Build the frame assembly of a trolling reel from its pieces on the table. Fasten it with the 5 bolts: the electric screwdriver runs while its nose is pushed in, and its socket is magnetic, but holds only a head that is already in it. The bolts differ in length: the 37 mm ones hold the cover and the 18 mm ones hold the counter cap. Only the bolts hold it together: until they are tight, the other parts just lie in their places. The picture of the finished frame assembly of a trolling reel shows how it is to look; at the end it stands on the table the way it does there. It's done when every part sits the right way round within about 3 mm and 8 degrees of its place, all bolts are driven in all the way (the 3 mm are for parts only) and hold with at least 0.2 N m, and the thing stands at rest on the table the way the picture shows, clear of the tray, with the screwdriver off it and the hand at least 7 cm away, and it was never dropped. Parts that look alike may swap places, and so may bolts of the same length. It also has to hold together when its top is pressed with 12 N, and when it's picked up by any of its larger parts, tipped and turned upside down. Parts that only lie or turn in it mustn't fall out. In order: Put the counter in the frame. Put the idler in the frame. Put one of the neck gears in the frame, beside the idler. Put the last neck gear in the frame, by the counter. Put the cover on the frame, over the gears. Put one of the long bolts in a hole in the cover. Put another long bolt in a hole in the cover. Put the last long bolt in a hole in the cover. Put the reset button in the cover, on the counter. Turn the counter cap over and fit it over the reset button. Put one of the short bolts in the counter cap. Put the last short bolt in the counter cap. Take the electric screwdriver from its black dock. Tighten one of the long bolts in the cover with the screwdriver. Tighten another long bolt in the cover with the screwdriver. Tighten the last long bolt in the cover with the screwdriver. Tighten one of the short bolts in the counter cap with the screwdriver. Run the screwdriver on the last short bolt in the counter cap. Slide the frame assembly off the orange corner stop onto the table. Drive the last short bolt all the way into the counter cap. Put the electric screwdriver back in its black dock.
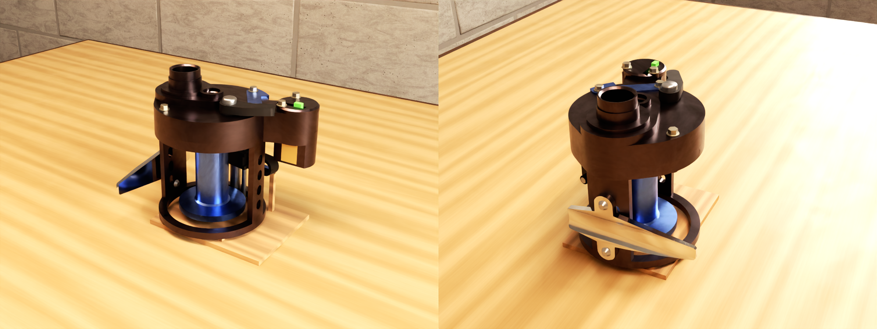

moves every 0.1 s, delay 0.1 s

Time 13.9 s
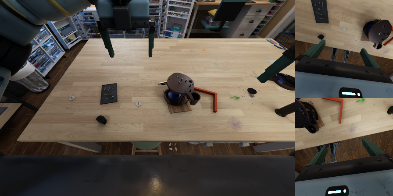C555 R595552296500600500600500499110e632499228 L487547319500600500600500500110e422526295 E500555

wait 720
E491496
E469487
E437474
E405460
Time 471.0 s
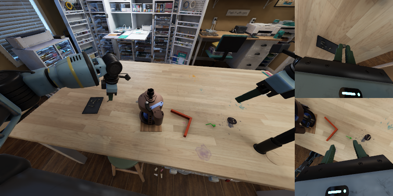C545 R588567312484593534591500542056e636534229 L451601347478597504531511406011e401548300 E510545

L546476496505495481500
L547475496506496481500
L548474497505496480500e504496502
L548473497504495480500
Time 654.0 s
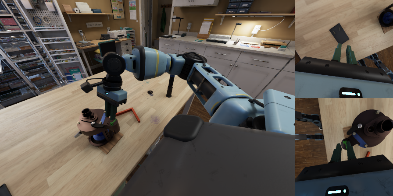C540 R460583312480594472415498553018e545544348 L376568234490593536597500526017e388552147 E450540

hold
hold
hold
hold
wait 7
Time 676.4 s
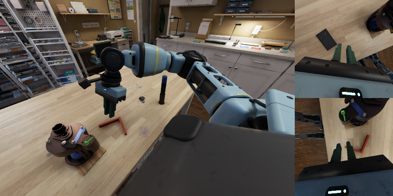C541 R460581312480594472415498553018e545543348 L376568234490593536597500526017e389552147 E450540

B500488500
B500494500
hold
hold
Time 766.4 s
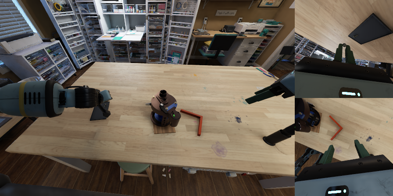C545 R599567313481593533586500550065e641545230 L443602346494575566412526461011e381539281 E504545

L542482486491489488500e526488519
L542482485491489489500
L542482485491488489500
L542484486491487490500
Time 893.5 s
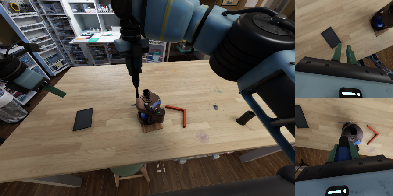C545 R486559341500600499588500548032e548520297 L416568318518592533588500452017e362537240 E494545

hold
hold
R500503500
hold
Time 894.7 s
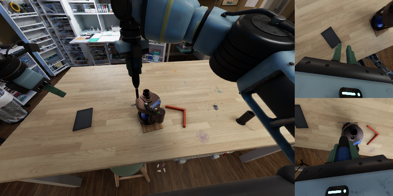C545 R486560341500600499588500548032e548520297 L416568318518592533588500452017e362537240 E494545

hold
hold
hold
R500504500
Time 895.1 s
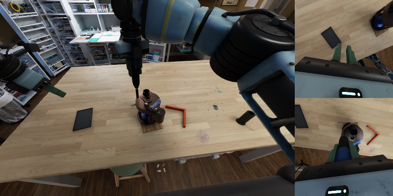C545 R487560341500600499588500548032e548520297 L416568318518592533588500452017e362537240 E494545

hold
hold
R501504500
hold
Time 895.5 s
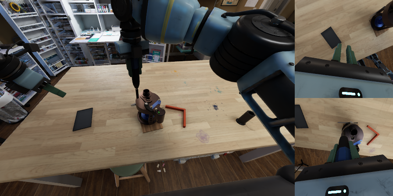C545 R487560341500600499588500548032e548520297 L416568318518592533588500452017e362537240 E494545

R501504500
R500504500
hold
R500505500
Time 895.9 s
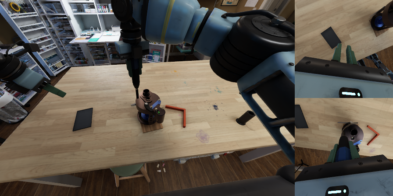C545 R487560341500600499588500548032e548520298 L416568318518592533588500452017e362537240 E494545

hold
hold
hold
R500504500
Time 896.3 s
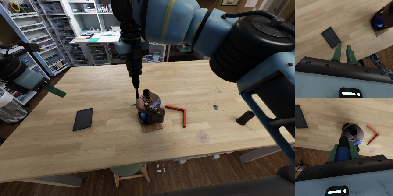C545 R486561341500600499588500548032e548521298 L416568318518592533588500452017e362537240 E494545

hold
R500505500
hold
R500504500499500500500
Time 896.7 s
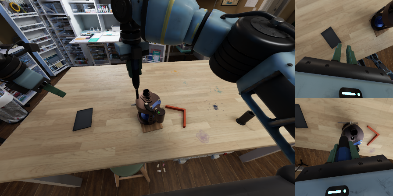C545 R486561341500600499587500549032e548521298 L416568318518592533588500452017e362537240 E494545

hold
hold
hold
hold
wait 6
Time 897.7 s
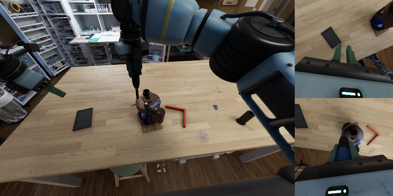C545 R486561341500600499587500549032e548521298 L416568318518592533588500452017e362537240 E494545

hold
hold
hold
hold
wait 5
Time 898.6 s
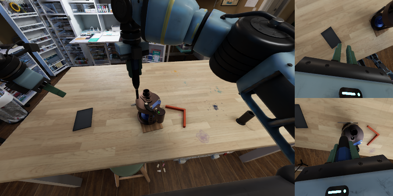C545 R486561341500600499587500549032e548521298 L416568318518592533588500452017e362537240 E494545

hold
hold
hold
hold
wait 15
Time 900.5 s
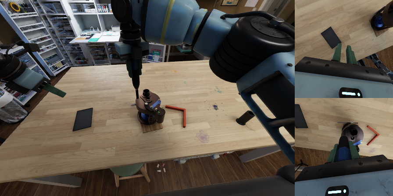C545 R486561341500600499587500549032e548521298 L416568318518592533588500452017e362537240 E494545

hold
hold
hold
hold
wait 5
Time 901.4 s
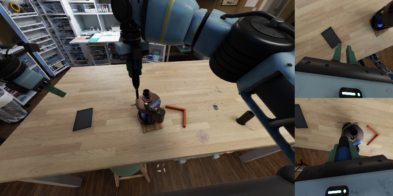C545 R486561341500600499587500549032e548521298 L416568318518592533588500452017e362537240 E494545

hold
R500503500
R500495500
R501485500
R507473498
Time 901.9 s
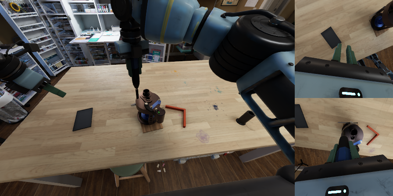C545 R487558341500600499587500549032e547520297 L416568318518593533588500452017e362537240 E494545

R515462496e507480494
R525463495
R534470494
R539485493e541491499
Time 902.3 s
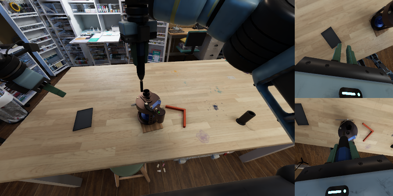C545 R497544339500600499587500549032e556513296 L416568318518592533588500452017e362537240 E494545

R540499492
R535514492
R528524494
R519524496
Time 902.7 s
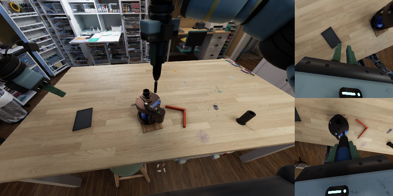C545 R512549335500600499587500549032e574515296 L416568318518592533588500452017e362537240 E494545

R511516498
R505507499
hold
hold
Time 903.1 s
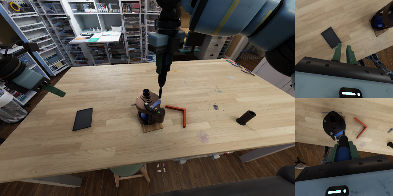C545 R515553335500600498587500549032e578517296 L416568318518592533588500452017e362537240 E494545

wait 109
R499501499
R498503499
R499504500e500499499
R500504500 Le500496499
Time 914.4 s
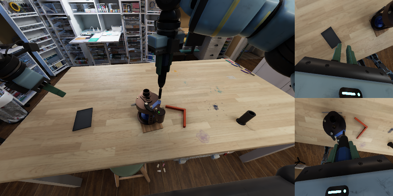C545 R515554335500600498587500549032e578517296 L416568318518593533588500452017e362538240 E494545

R500503499
R500502500
R500504500
R500501500
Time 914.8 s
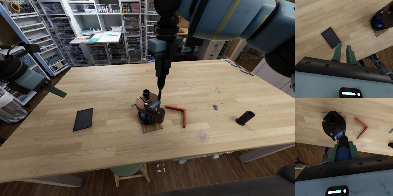C545 R515557335501600498587500549032e579518296 L416569318518593533588500452017e362537240 E494545

R500501500
R500502500
hold
R500503500
hold
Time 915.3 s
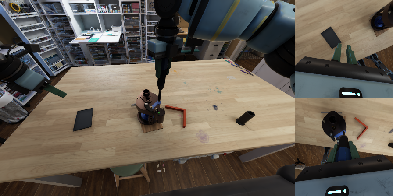C545 R515558335501600499587500549032e579518297 L416569318518592533588500452017e362537240 E494545

R500503500
R500504500
R500505501
R500506501
R501506500500500499500
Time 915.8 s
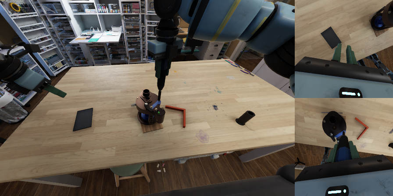C545 R514558335500600499587501549032e579519297 L416569318518592533588500452017e362537240 E494545

hold
hold
hold
R501506501
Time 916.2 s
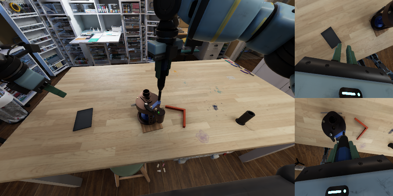C545 R514558335500600500587500549032e579519297 L416569318518592533588500452017e362537240 E494545

hold
R499506498
hold
hold
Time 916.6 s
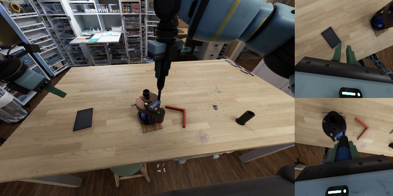C545 R514559335500600500587500549032e579519297 L416569318518592533588500452017e362537240 E494545

R502507499
R501507498
hold
hold
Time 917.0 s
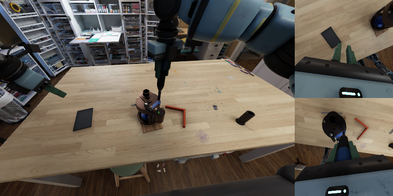C545 R514559335500600501587499549032e580519297 L416569318518592533588500452017e362537240 E494545

R500508499
hold
hold
R502509499
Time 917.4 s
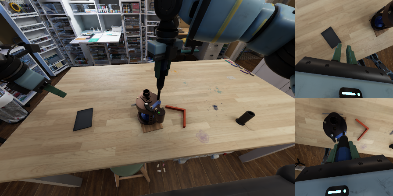C545 R514559335500600501587499549032e580519297 L416569318518592533588500452017e362537240 E494545

hold
R500509501
R504510500
hold
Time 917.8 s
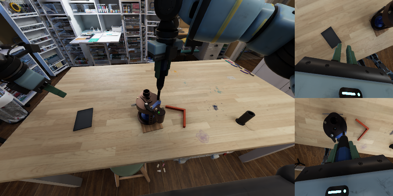C545 R515559336500600502587499549032e580519297 L416569318518592533588500452017e362537240 E494545

R498499500499500501500
R500499503501500500500
hold
hold
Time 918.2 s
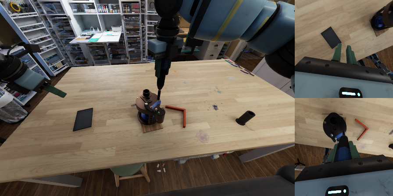C545 R515558335500600501587500549032e580518296 L416569318518593533588500452017e362537240 E494545

hold
hold
hold
hold
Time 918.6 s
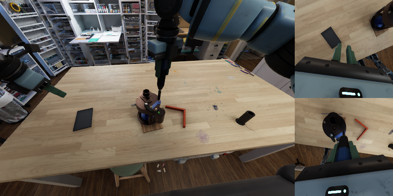C545 R515558335500600501587500549032e580519297 L416569318518592533588500452017e362537240 E494545

hold
hold
hold
hold
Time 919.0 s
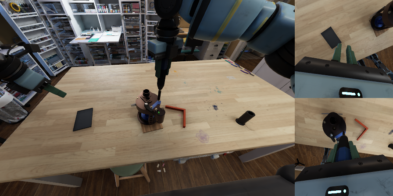C545 R515558335500600501587500549032e580519297 L416569318518592533588500452017e362537240 E494545

hold
hold
hold
R501501499498500499500
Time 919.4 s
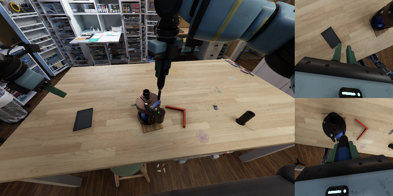C545 R515558335500600501587500549032e580519297 L416569318518592533588500452017e362537240 E494545

R501496499
R500491499
R500489500
R500491500
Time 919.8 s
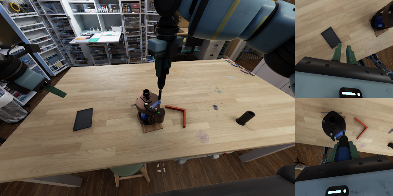C545 R515556335501600499587500549032e578517296 L416569318518593533588500452017e362537240 E494545

hold
hold
hold
hold
hold
